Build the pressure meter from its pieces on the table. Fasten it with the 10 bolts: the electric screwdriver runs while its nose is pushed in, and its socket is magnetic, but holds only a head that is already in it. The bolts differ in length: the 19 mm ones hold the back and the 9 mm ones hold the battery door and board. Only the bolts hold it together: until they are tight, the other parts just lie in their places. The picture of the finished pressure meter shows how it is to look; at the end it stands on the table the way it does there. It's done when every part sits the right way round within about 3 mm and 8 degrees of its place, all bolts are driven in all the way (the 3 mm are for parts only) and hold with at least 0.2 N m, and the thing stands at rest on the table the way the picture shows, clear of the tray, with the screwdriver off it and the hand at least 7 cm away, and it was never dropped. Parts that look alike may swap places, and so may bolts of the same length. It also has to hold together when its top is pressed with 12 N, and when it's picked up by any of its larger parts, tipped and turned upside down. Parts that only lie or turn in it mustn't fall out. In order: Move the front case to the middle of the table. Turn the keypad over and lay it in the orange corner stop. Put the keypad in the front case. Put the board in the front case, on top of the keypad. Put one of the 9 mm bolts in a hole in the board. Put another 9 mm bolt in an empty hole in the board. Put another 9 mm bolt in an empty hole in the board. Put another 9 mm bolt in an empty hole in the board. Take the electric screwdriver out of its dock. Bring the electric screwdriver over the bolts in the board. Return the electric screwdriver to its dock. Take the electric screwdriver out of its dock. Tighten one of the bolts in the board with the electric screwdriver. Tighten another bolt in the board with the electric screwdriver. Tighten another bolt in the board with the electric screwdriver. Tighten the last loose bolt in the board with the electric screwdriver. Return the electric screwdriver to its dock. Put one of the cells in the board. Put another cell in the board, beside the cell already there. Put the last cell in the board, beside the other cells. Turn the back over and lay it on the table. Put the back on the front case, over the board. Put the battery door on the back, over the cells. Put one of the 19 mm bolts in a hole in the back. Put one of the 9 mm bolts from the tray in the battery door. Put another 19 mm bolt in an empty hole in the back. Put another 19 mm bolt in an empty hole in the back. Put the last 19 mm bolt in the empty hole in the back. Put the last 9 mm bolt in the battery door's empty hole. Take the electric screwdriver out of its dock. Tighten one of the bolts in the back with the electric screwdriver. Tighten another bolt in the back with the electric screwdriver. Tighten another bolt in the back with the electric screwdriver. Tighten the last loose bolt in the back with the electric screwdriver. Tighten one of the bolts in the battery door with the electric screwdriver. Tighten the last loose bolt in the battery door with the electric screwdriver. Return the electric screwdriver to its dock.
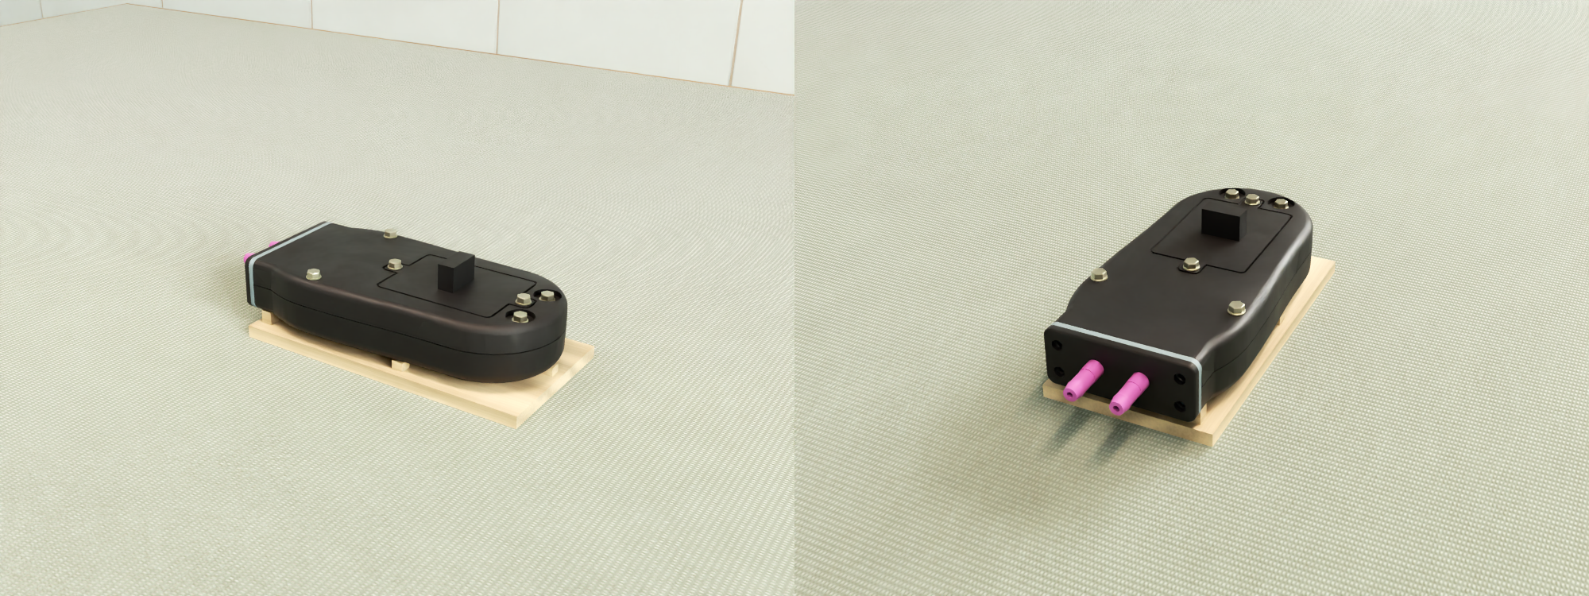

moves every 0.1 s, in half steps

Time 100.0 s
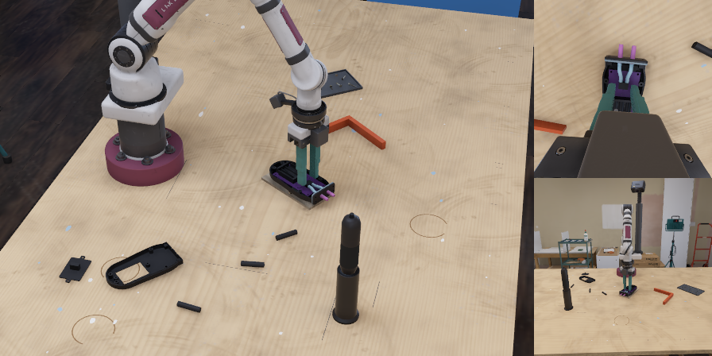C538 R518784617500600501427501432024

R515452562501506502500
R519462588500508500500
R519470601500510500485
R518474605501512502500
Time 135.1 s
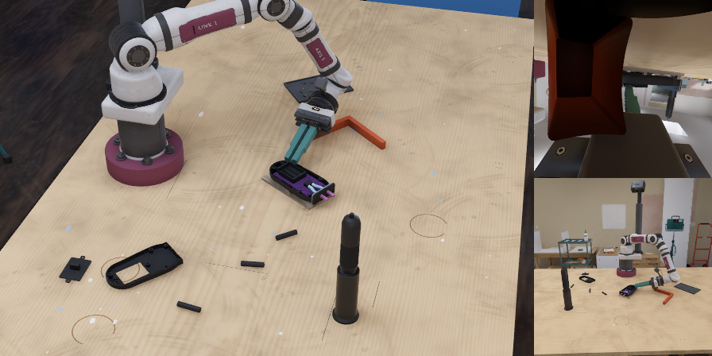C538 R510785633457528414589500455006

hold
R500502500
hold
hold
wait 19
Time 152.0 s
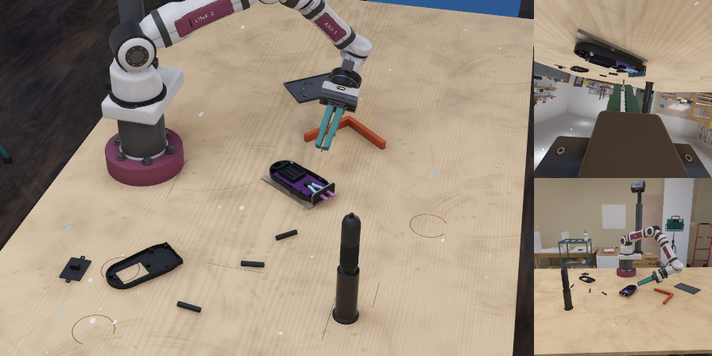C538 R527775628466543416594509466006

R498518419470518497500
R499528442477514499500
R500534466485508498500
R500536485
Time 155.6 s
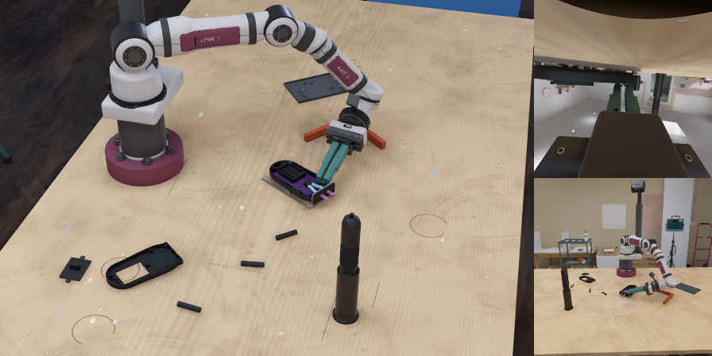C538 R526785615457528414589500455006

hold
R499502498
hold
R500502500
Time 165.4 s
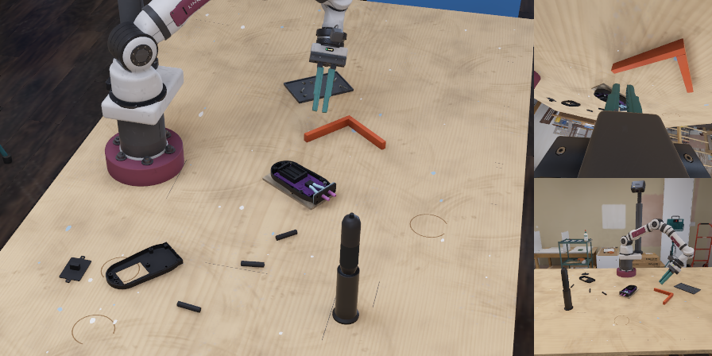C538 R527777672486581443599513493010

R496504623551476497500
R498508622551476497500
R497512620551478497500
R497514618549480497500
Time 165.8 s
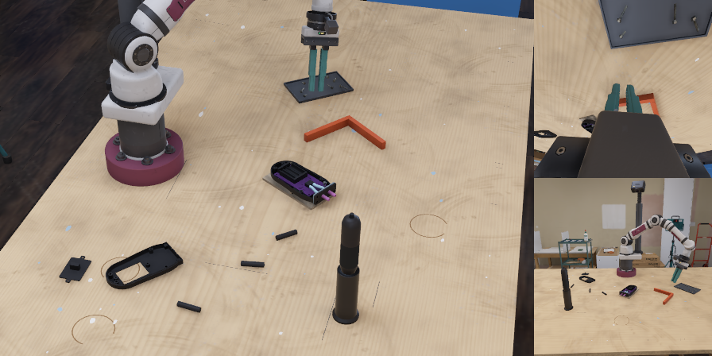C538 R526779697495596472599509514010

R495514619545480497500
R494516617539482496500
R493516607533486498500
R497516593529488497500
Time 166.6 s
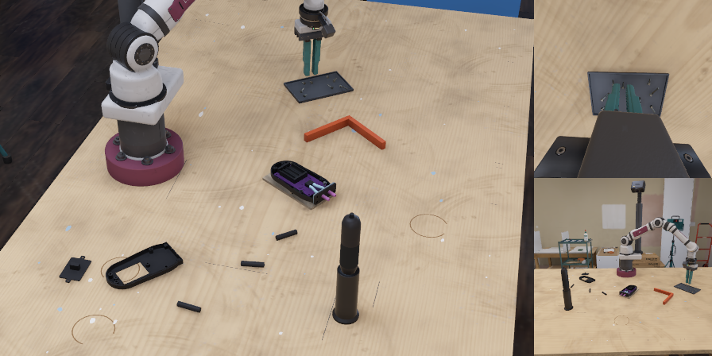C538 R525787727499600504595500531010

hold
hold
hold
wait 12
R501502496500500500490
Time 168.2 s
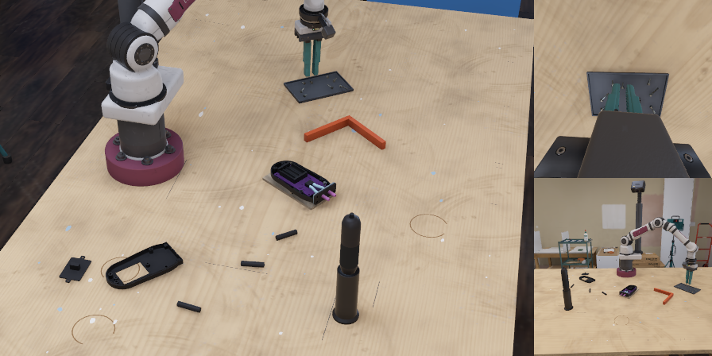C538 R525787727499600504595500531010

R506504479502500499500
R511504467
R509506474
R503508491
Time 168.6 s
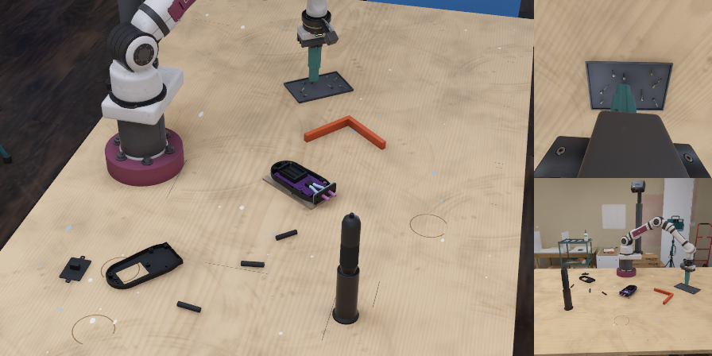C538 R527788722499600505595499531000

R499512498
R500516500
R500518500
R500516500
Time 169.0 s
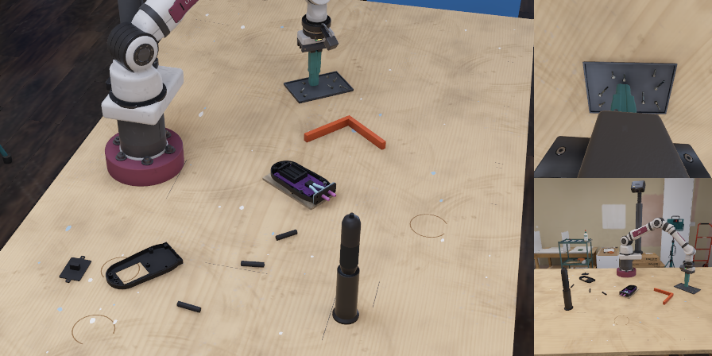C538 R527792722499600505595499531000

R500512500
R500508500500500500514
R500504500500500500510
hold
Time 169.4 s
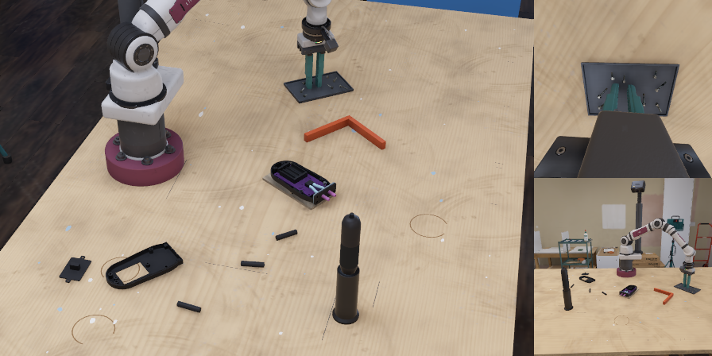C538 R527793722499600505595499531014

hold
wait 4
R501500502
R499500509
R496500514
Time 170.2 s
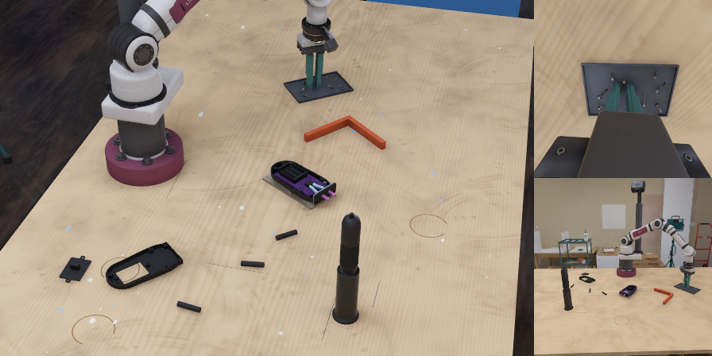C538 R527793723499600505595499531010

hold
hold
hold
hold
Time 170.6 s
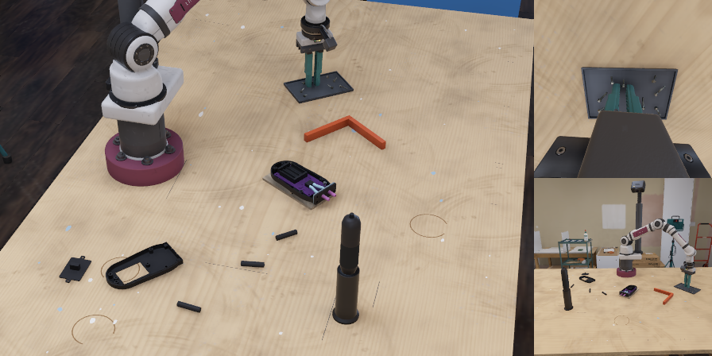C538 R526793724499600505595499531010

hold
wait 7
R500500500500500500490
hold
hold
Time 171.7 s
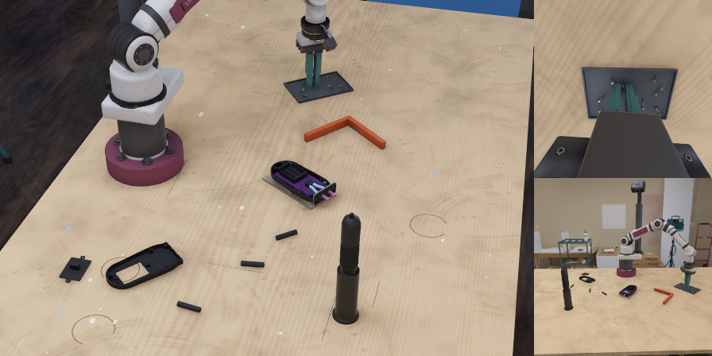C538 R526793724499600505595499531006

hold
hold
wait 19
R499488498498506501500
R498466492496514499500
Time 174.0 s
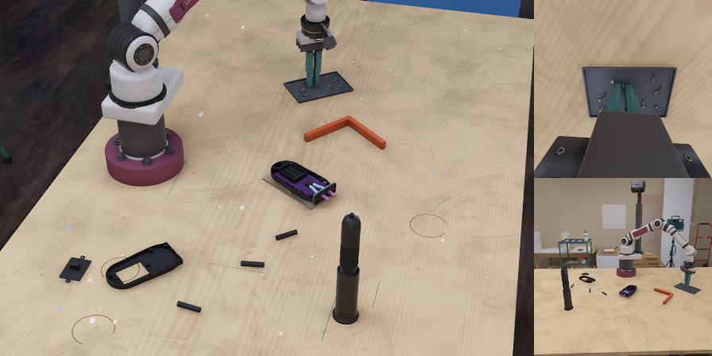C538 R526791723499600504596499528006

R496458472491528499500
R494466441487544498500
R493478423483554499500
R492482421480558502500
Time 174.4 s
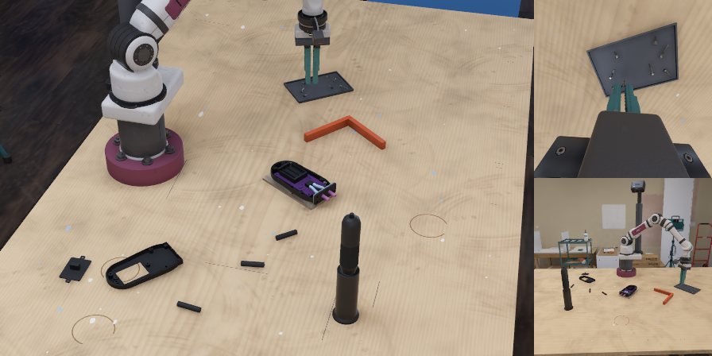C538 R525785711501600495600499496006

R491486425478558505500
R489488430481558506500
R490490434481560506500
R491490436481560508500
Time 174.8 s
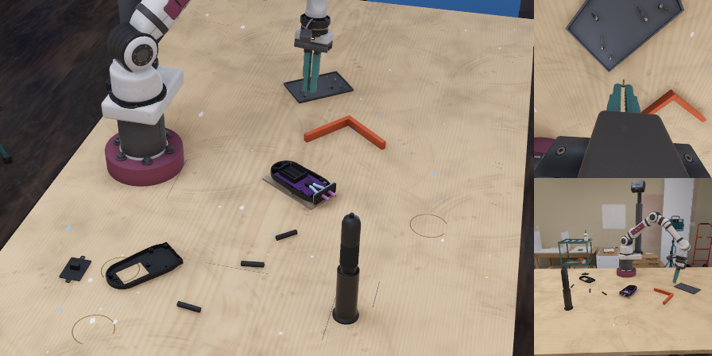C538 R522782697493598484590499456006

R491490438483558512500
R492490442483558514500
R491490444485558513500
R492492446488558514500
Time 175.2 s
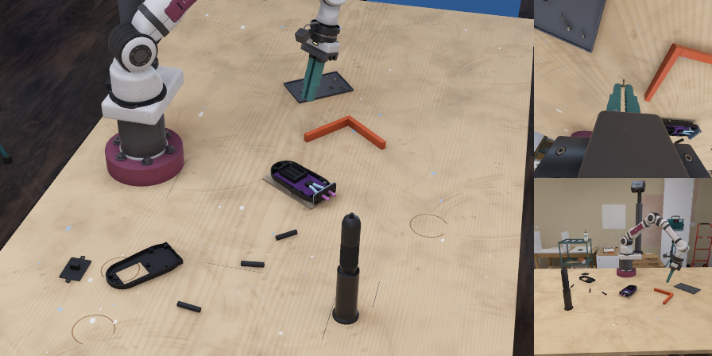C538 R521780685476595480564500423006

R490494449488558516500
R489496451489558518500
R488496454493558517500
R488496455495556516500
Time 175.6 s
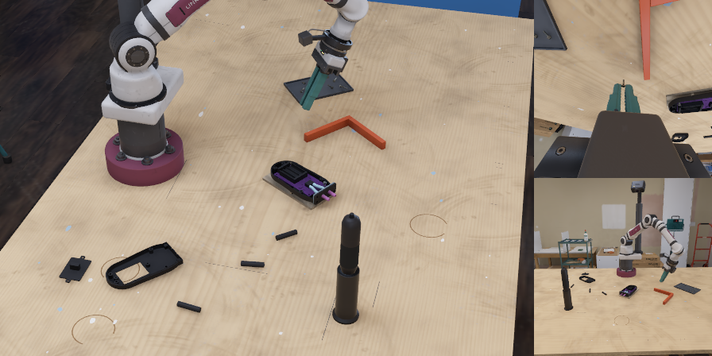C538 R518778675458590489526500403006

R486496456495556518500
R488494455498556520500
R491492457500556519500
R492492461502558518500
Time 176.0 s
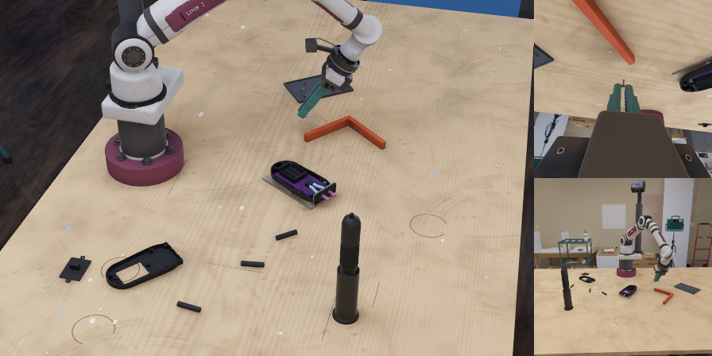C538 R516777666446583509484500401006

R494494460503558518500
R494496460507556517500
R494496462509556516500
R499496463509556516500
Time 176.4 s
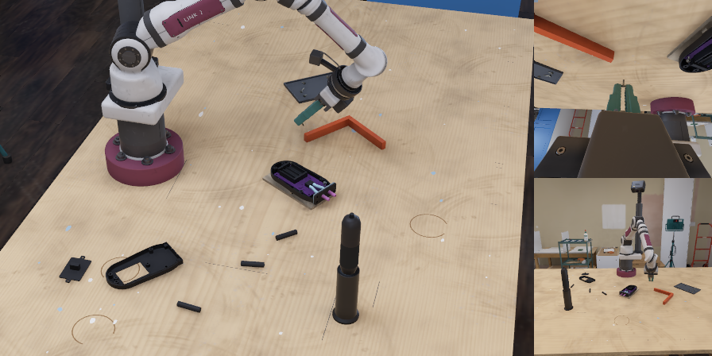C538 R515776658445575536445501416006

R500496460509556516500
R500496460510556514500
R500496460514556510500
R502496460516558510500
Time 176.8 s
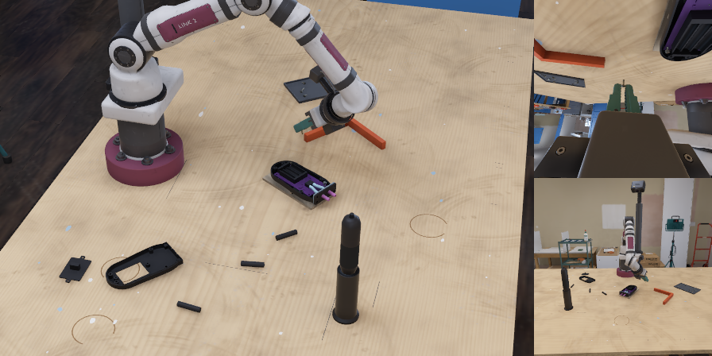C538 R515775650460566563416501446006

R503498457515558508500
R503498457515556508500
R505500456516556505500
R509500453518556503500
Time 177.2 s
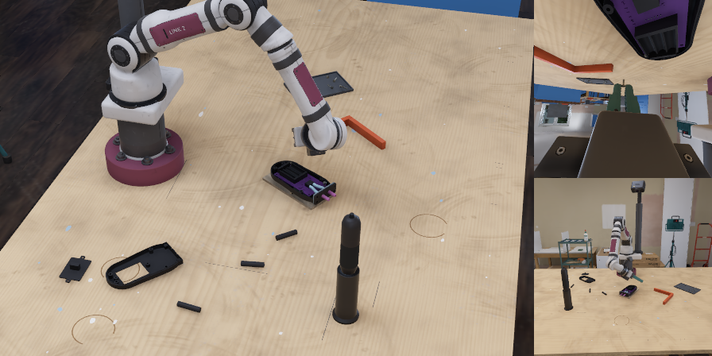C538 R516775641488556582401500485006

R509500447517556501500
R508500443516556499500
R506502439516558497500
R506504433517558495500
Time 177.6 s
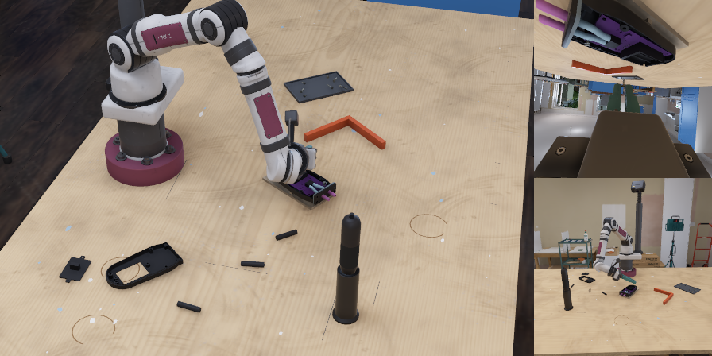C538 R518775628525544586404501527006

R507506427517558495500
R505506423515556493500
R505514427512554492500
R506526437510548491500
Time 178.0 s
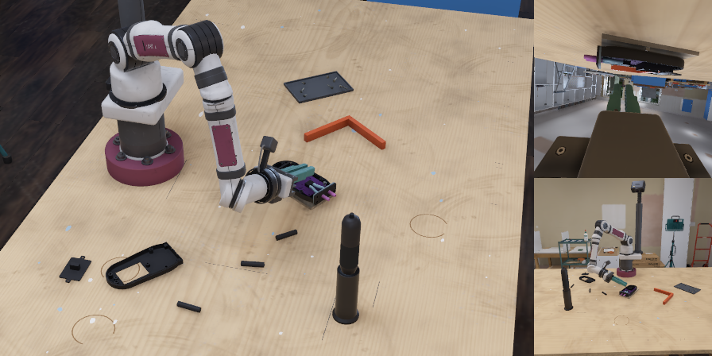C538 R519777613559533574422501563006

R506534458508536493500
R505534482503520497500
R503526495499508498500
R500512500
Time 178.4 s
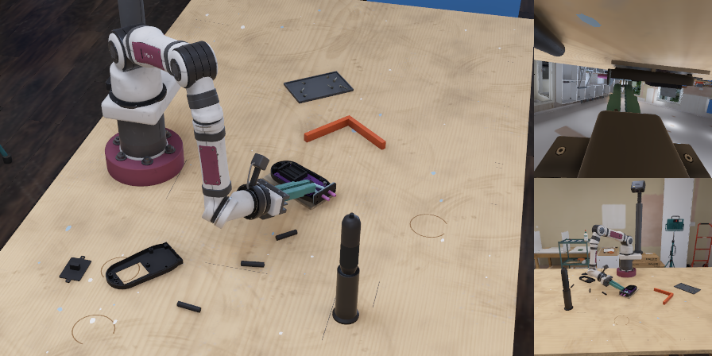C538 R519783609569529566431501572006

R500502500500500500500
hold
hold
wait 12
R500504500
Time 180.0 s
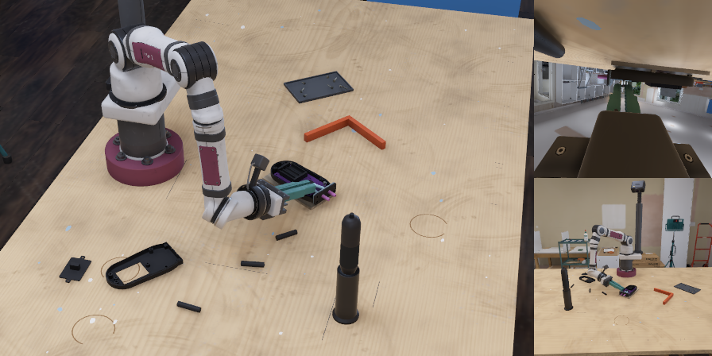C538 R519783609569529566431501572006

R497506499502502499500
R497506499
R500504500
R502502499
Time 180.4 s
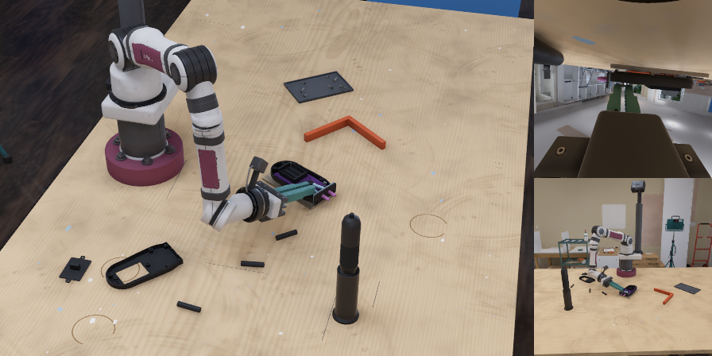C538 R519784609570528566431500573006

hold
hold
hold
R501500502
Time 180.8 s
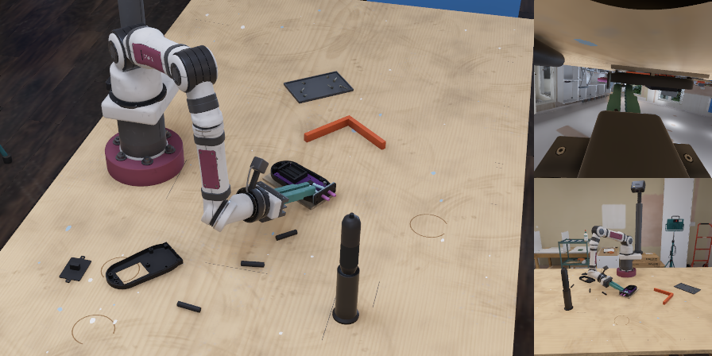C538 R519785609570528566431500573006

R499500503
R498500501
R497500499
R499500498
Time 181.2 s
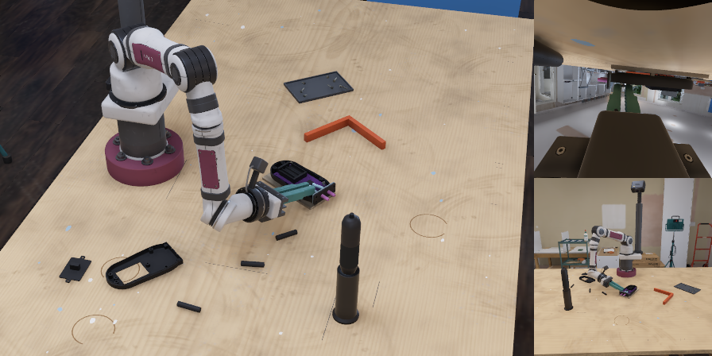C538 R519785609570528566431501573006

hold
R502500499
hold
R500502500
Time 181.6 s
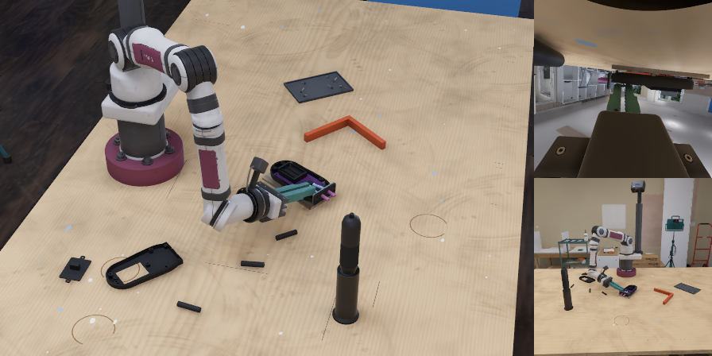C538 R519785609570528566431500573006

hold
R500502500
hold
hold
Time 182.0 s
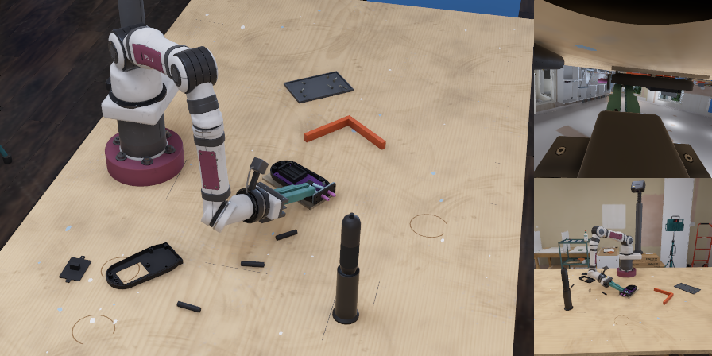C538 R519785609570528566431501573006

hold
hold
hold
hold
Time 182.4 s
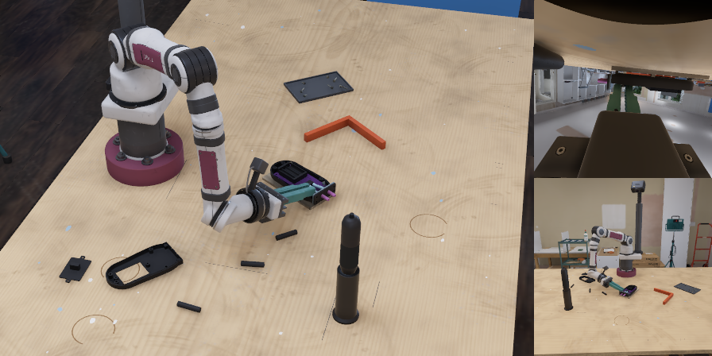C538 R519785609570528566431500573006

hold
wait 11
R500502500
hold
R501500502500500500514
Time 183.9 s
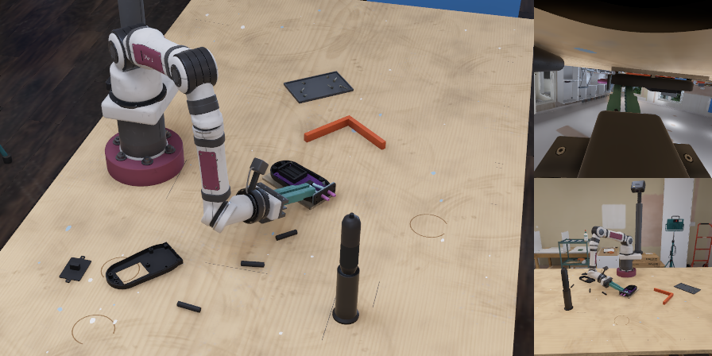C538 R519785609570528566431501573006

R501500502500500500507
R500500500
hold
hold
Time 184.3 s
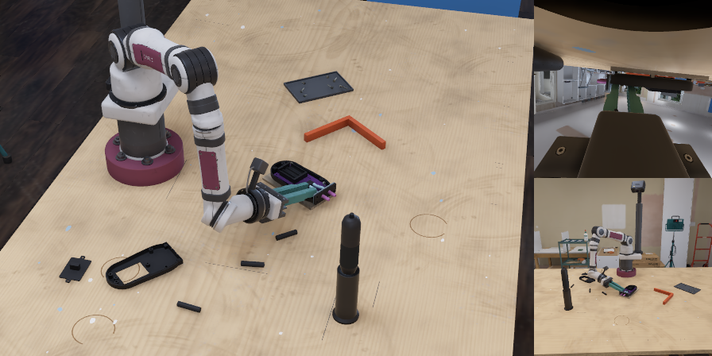C538 R519785609570528566431501573013

hold
hold
R497498499
R494496495
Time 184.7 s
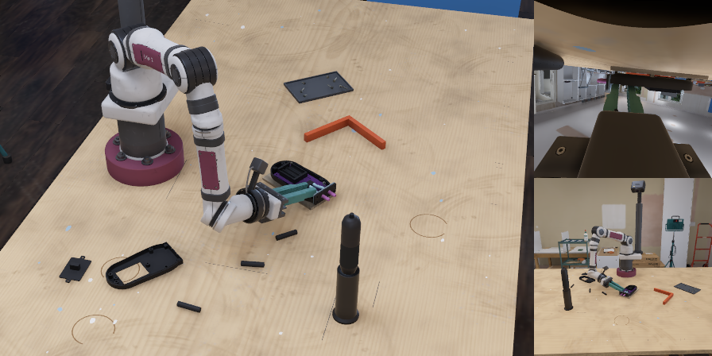C538 R519785609570528566431501573013

R491486492
R491480492
R494484495
hold
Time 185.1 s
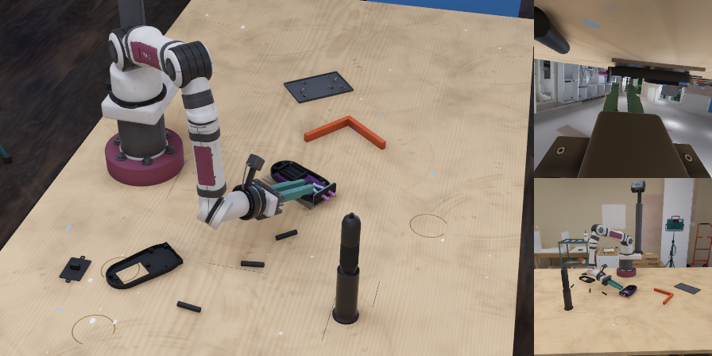C538 R518782608570528566431501573013

hold
hold
hold
hold
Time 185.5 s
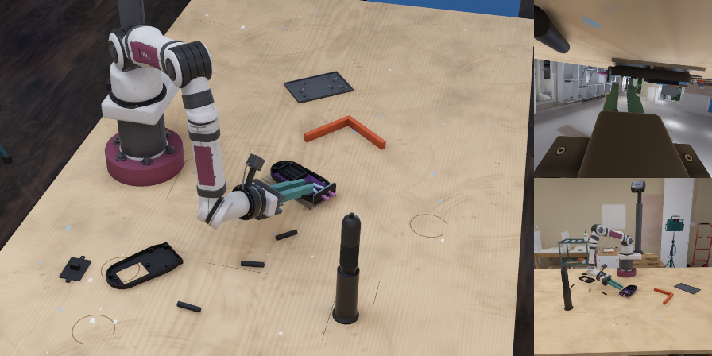C538 R518782608570528566431501573013

hold
hold
hold
hold
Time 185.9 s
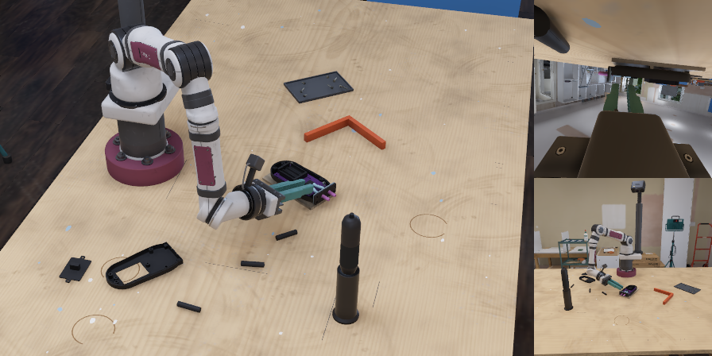C538 R518782608570528566431501573013

hold
hold
hold
hold
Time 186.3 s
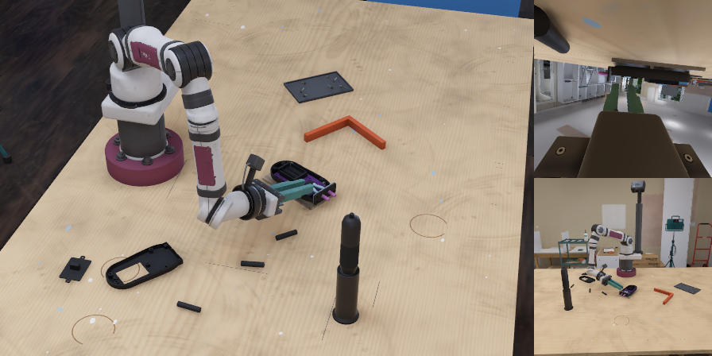C538 R518782608570528566431501573013

hold
hold
hold
hold
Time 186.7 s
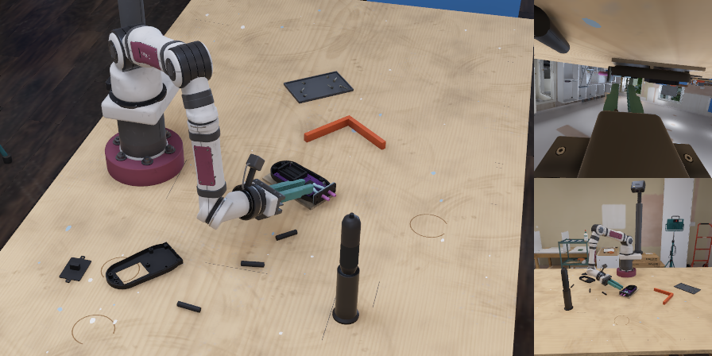C538 R518782608570528566431501573013

hold
hold
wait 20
R501500502500498500497
R496490514497488503500
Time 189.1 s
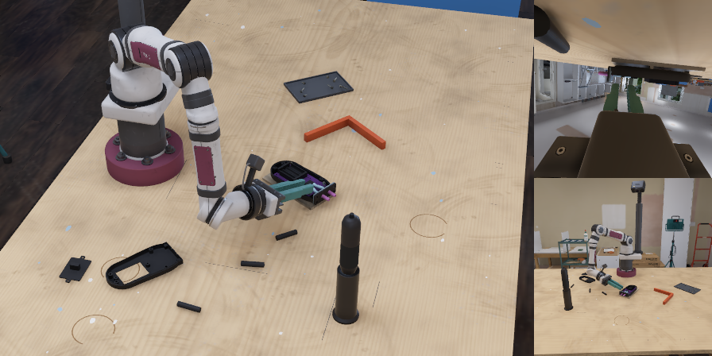C538 R518782608570528566431501572013

R492480530494476506507
R490478555492460507500
R491482578490448507500
R490488583486440509500
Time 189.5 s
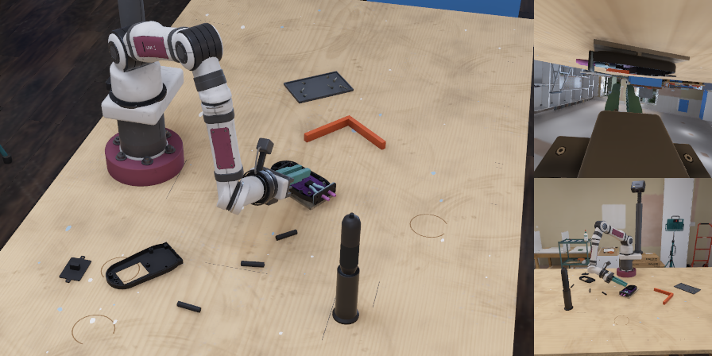C538 R516778618549536579415501553010

R488492577483440507500
R488494569485440505500
R490496564485440505500
R491498559484440503500
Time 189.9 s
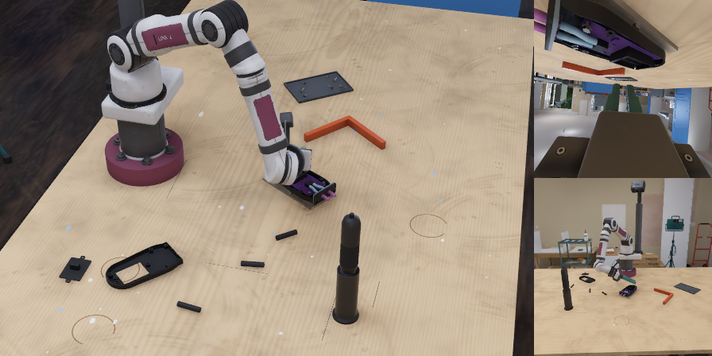C538 R514777633510548587401500512010

R492498555483440499500
R493498552482442497500
R493502550484442497500
R493502546484442495500
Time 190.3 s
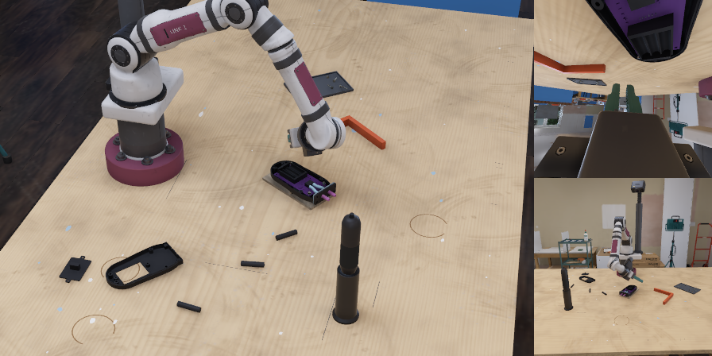C538 R512777644475559577405500469010

R494502542485442492500
R495500539487442491500
R497498539486442490500
R497498539488442487500
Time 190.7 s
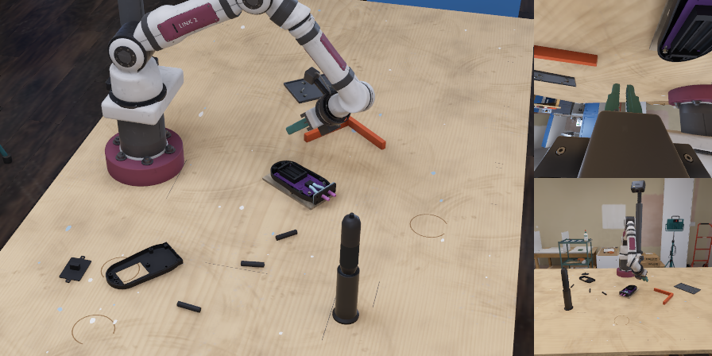C538 R511777653450569553427500432010

R500496540490442486500
R500498540491444486500
R499500538493442485500
R503502537495442483500
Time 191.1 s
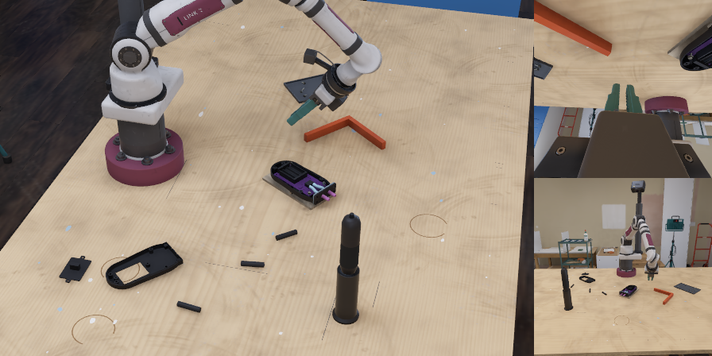C538 R511776661441577524462500408010

R506502538495442483500
R507502537497442482500
R507502537501442483500
R506502538503442482500
